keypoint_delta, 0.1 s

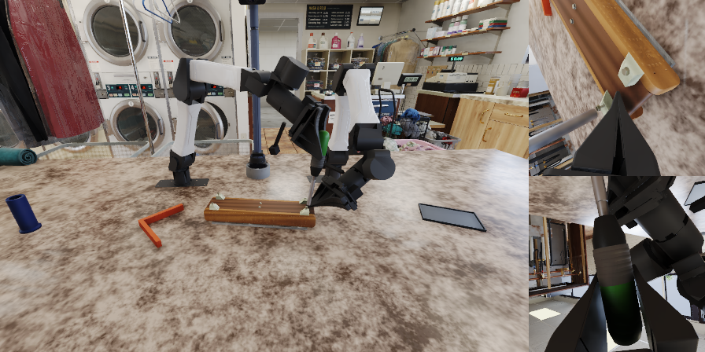R 137 192 556, 69 52 -51, 54 10 84, 33. L 125 346 578, -75 61 -25, 60 79 13, 0. Camera 1167, 0 41 91, 100 1 0

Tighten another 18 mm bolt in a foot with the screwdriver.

R500501500504501509493499492 L500500500500500500500500500
